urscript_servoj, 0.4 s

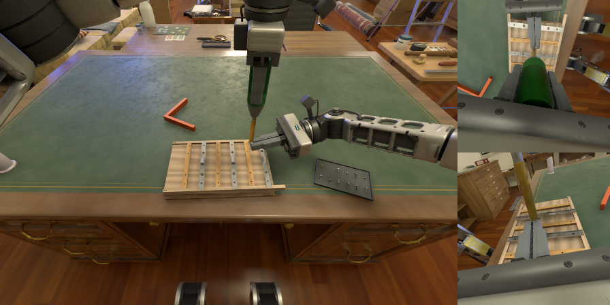R joints 68 44 -96 79 -10 61 -112, 443 -68 105, -17 97 -16, 98 18 0, 2. L joints 102 1 -83 72 -80 100 -23, 445 -54 257, 0 0 -100, -100 10 0, 38. Torso joints 353. Base. Head 0 50. Camera 117 0 462, 64 0 -77, 0 -100 0
servoj([1.1861, 0.7713, -1.6750, 1.3720, -0.1695, 1.0626, -1.9534]) # right
rq_move(251) # right
servoj([1.7815, 0.0218, -1.4520, 1.2545, -1.4035, 1.7524, -0.4073]) # left
rq_move(168) # left
set_torso([0.353])
set_base([0.000, 0.000, 0.0000])
set_head([-0.0016, 0.8723])

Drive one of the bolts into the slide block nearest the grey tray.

servoj([1.1852, 0.7713, -1.6743, 1.3714, -0.1686, 1.0633, -1.9547]) # right
rq_move(255) # right
servoj([1.7747, 0.0208, -1.4473, 1.2523, -1.4044, 1.7575, -0.5171]) # left
rq_move(255) # left
